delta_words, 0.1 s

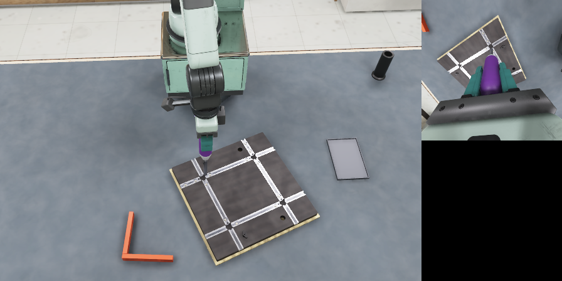R -12 867 625, 0 100 0, -9 0 100, 34. Camera 1071, 0 81 58, 100 0 0

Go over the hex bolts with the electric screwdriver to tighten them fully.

R left 21 near 9 tipaway 0 close 10
